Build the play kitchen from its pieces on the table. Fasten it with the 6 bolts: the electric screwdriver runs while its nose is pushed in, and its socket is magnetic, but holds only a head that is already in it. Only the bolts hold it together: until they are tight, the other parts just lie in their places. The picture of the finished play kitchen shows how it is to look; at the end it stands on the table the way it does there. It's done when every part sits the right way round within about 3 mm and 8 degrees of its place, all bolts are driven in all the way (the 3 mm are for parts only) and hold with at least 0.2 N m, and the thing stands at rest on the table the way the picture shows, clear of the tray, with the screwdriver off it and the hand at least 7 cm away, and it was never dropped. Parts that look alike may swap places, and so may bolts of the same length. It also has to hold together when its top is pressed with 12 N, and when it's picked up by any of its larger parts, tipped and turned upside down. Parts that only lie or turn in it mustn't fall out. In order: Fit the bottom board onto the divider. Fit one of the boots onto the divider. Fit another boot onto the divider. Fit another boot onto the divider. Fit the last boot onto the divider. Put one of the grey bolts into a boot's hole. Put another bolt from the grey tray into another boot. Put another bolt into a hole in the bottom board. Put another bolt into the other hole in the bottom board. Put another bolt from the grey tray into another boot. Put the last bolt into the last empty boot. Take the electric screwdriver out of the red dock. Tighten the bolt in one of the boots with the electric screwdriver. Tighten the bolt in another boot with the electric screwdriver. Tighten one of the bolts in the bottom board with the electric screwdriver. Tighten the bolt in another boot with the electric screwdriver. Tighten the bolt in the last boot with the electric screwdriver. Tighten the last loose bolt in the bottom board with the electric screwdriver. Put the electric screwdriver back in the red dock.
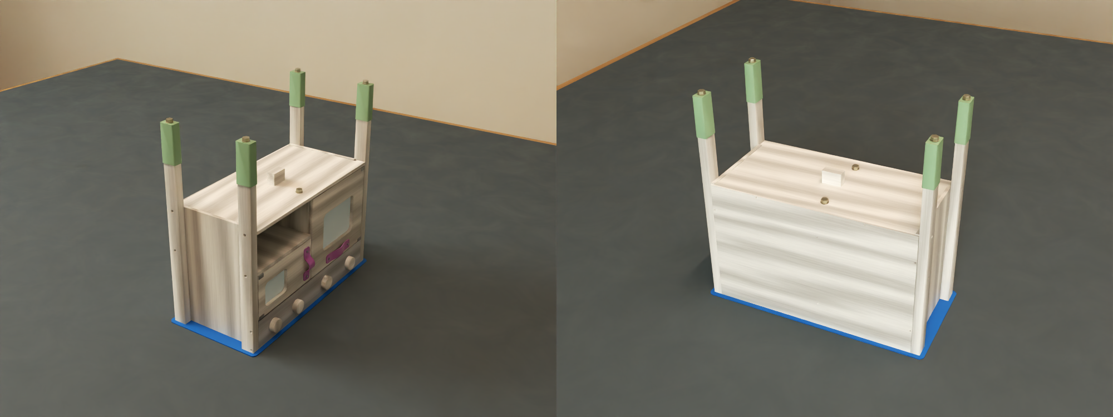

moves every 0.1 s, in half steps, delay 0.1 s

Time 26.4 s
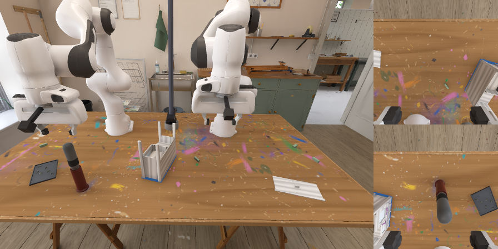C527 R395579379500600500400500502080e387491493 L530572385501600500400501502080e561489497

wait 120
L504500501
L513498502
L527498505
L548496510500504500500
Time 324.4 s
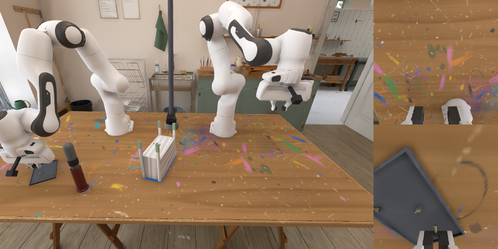C527 R325644414500598519400500499006e360506471 L597573419501600499400501502027e544491524

R504400501502488500500
R523400502502482500500
R543412505502478500500
R564428505502472500500
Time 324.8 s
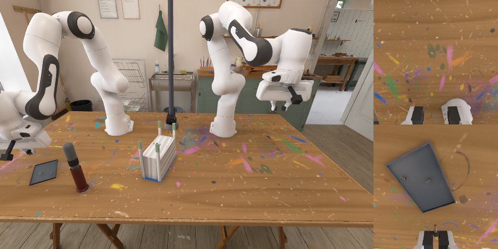C527 R328624414498598519401500489006e368497483 L597573419501600499400501502027e544491524

R576440505502468500500
R588454505502466500500
R590460505500468500500
R594466504500468500500
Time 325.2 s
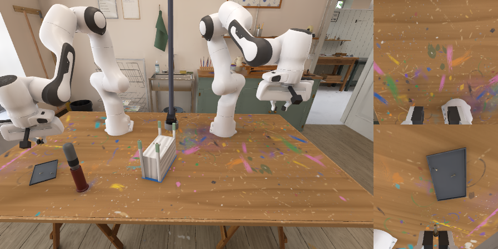C527 R345611415494598518406500466006e377491496 L597573419501600499400501502027e544491524

R592470502500468500500
R594476504502468500500
R594478506502468498500
R594478506502468498500
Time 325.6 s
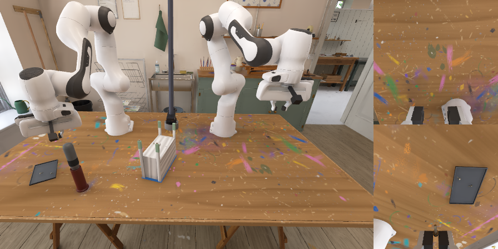C527 R365605416489598516417500445006e385488505 L597573419501600499400501502027e544491524

R594476506500468500500
R594476504502468502500
R594478504505468505500
R590480507508470509500
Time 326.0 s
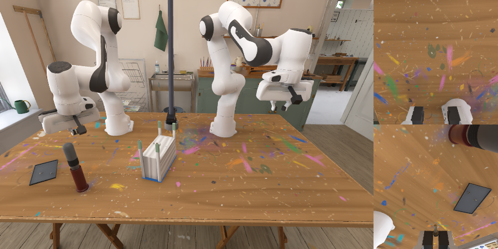C527 R385600418485598514432500427006e389488512 L597573419501600499400501502027e544491524

R587480509510470512500
R583482508511472516500
R582484506512474520500
R582486506512476524500
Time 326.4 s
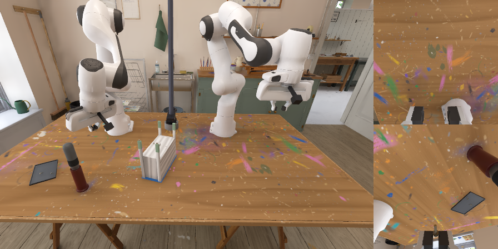C527 R403596419471594516450499414006e392488513 L597573419501600499400501502027e544491524

R582488506510478525500
R584488506511480527500
R588486505509484529500
R591486509509490531500
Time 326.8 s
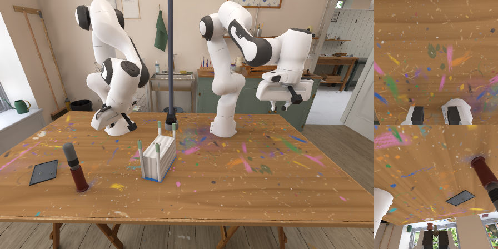C527 R421594421451586517464498407006e395489505 L597573419501600499400501502027e544491524

R593488510509494531500
R597492510509498531500
R599492507509500531500
R597496508510502533500e553566394
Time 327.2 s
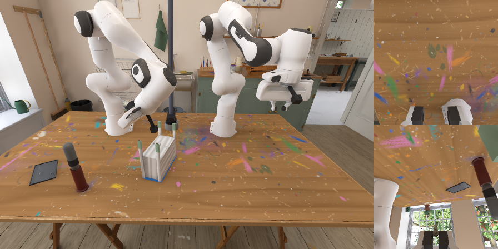C527 R442591422433572520468496405006e401494488 L597573419501600499400501502027e544491524

R595500508510502533500
R592510506510502533500
R592522506510502533500
R585546508510502533500
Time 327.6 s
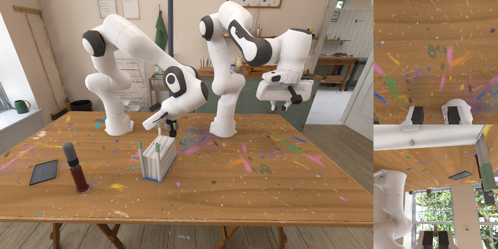C527 R462591423420554525468495405006e414509469 L597573419501600499400501502027e544491524

R577564511507500529500
R553578511506500523500
R528582507505500515500
R507576503501500508500
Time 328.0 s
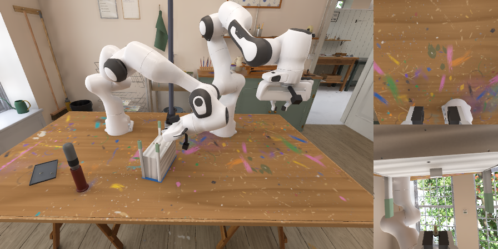C527 R476605425412537528468494405006e433533461 L597573419501600499400501502027e544491524

R501564504501500504500 L500500500
R496544503
R494530501
R496514499
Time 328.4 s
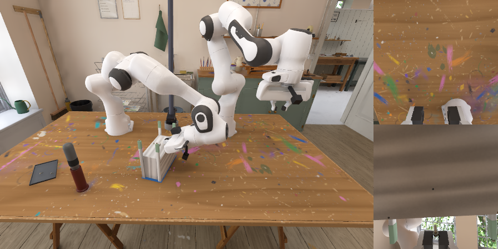C527 R476616426410534528468494405006e438542459 L597573419501600499400501502027e544491524

hold
hold
hold
hold
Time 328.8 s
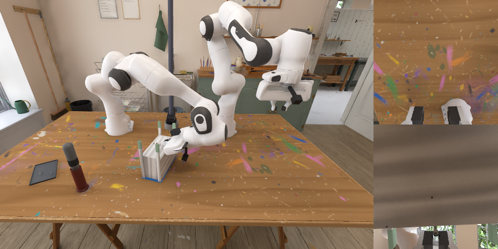C527 R476618426411535528468494405006e437542459 L597573419501600499400501502027e544491524

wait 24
R502502500
R502506500
R502508502
R500508500
R500506500
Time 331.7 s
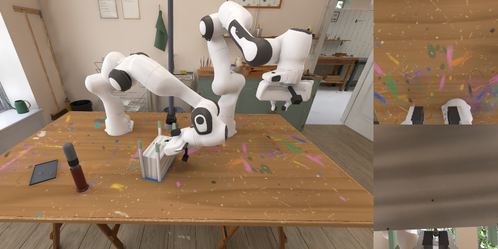C527 R476619426411535528468494405006e438543459 L597573419501600499400501502027e544491524

hold
R500502500
hold
R498502500
R496502501500498502500
